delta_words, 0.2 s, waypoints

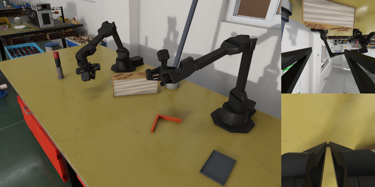R -303 580 1193, 19 89 42, 97 -23 3, 6. L 66 426 955, -39 28 88, -91 -2 -41, 66. Camera 664, 0 50 86, 100 -1 0

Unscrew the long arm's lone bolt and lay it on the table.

R left 15 down 13 away 9 tipaway 5 cw 13 tipleft 4 close 6 L right 0 tipaway 0
